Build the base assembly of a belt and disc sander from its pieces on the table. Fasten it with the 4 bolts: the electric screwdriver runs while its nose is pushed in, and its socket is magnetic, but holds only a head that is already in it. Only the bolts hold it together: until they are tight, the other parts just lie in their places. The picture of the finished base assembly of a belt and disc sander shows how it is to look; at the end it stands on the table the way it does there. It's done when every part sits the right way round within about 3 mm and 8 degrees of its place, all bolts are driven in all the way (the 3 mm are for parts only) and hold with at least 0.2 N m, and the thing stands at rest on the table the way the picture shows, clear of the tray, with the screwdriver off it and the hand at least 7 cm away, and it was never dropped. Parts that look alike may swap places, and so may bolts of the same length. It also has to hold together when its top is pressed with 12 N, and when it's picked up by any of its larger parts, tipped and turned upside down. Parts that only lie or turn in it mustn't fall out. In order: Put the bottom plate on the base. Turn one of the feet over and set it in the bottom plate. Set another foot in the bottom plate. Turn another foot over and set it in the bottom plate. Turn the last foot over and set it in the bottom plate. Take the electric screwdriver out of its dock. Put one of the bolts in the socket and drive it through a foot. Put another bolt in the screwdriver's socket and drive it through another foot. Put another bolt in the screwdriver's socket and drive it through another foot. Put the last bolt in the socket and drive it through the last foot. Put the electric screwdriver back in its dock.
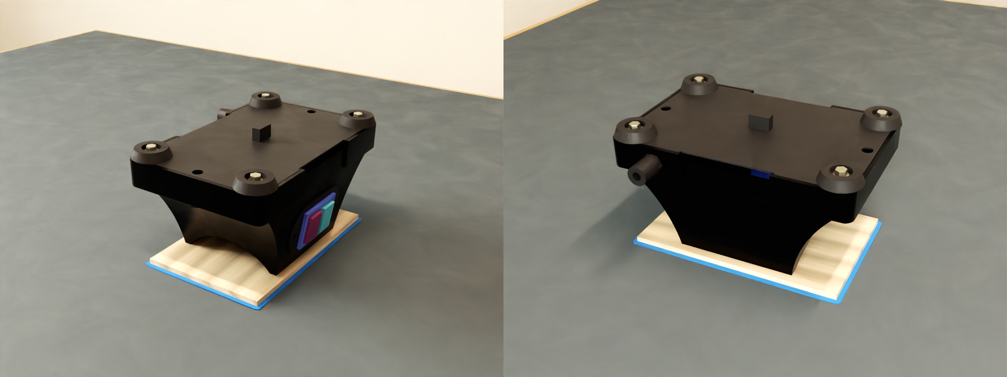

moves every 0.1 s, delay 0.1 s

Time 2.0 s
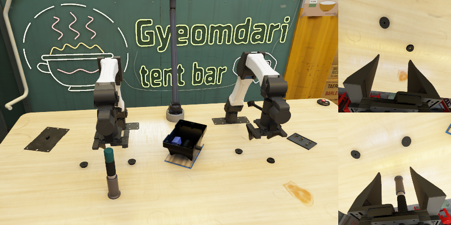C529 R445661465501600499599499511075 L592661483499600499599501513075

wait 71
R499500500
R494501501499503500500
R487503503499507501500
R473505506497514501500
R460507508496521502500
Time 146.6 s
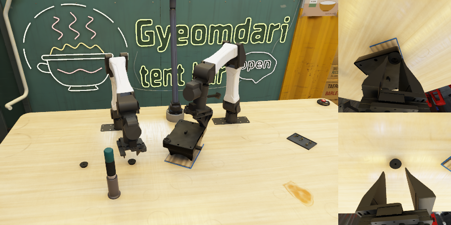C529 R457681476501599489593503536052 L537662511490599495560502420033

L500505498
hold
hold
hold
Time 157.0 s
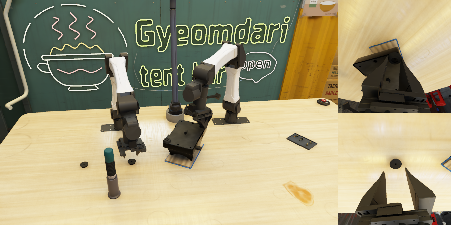C529 R458681477501599489593503536052 L537663511491599495560502420045

R503517500506500502500 L499495499498500502500
R503520501508499502500 L499487500496500504500
R503520501507499502500 L499474500492500507500
R502516502506499502500 L499467501490500509500
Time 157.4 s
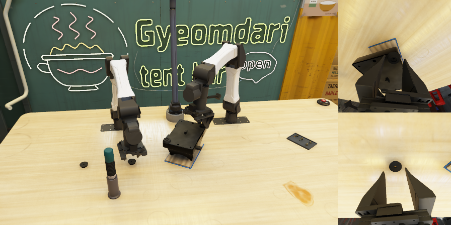C529 R458685477500600494593502536052 L538662510490599494560501420048

R501510502504499501500 L499469501490500509500
R501505502 L500476501493500507500
L501486501496500504500
R501501501501500500500
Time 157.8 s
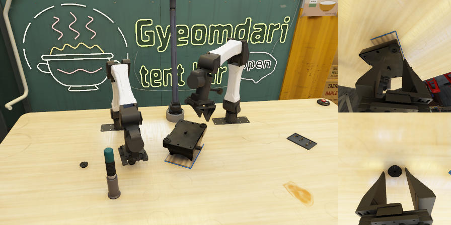C529 R458689477498600499593502537052 L537652510481597484560498420048

hold
hold
hold
hold
hold
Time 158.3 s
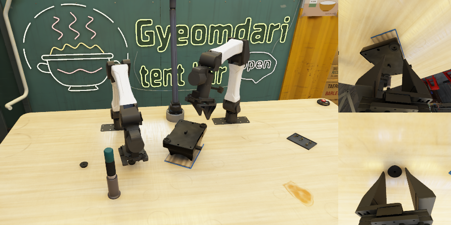C529 R458689477498600499593502537052 L537652510480596483560498420048

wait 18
R501502501
R502503501501500500489
hold
hold
hold
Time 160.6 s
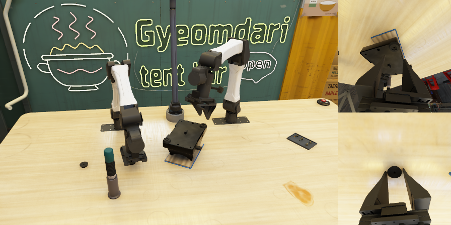C529 R459690477498600500593502537041 L537652510480596483560498420048

R501501500500500500488
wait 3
R501500500500500500495
R500498500499500500500
R500494499498500499500
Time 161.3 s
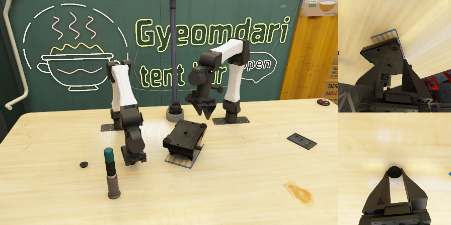C529 R459690477498600500593502537034 L537652510480596482560498420048

R500488499496500498500
R500484499495500498500
R500484500495500498500
R500487501496500498500
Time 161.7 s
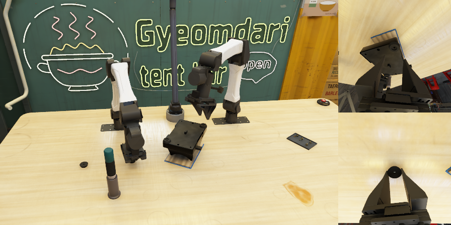C529 R459686477500600495593502537034 L537652510480596482560498420048

hold
hold
hold
hold
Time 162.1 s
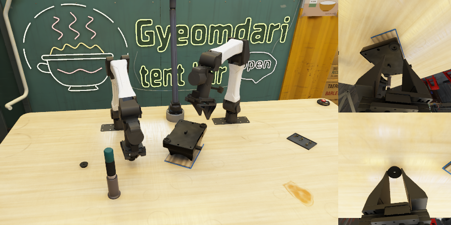C529 R459684477500600493593502537034 L537651510480596482560498420048

R501499501
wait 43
R501498501498501498500 L499499500500498502500
R503496501495503495500 L499498499501495505500
R508491500490505490500 L497497498502489510500
R514485498484507484500 L495495495504482515500
R521478496478508478500 L491493493505477521500
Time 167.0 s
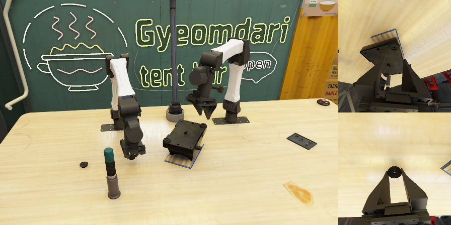C529 R459683478504599489594501535034 L538651510478596482564500423048

R527473494474508474500 L488491490507473525500
R533467492471507470500 L486488489508471529500
R537463490470505468500 L483486487509470531504
R541459490470503466500 L482484487510471532500
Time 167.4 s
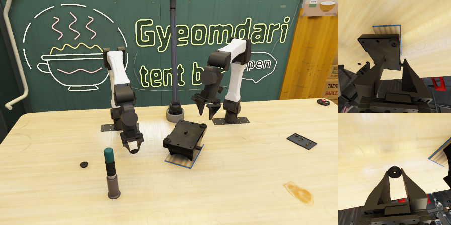C529 R463676480523591467594488530034 L538649507464591480580518442049

R544455491470500465500 L480482486512471532500
R547450492472496464500 L480480485514473533500
R551445493472493464500 L480478484515474534500
R554440496474489464500 L480477483517476534500
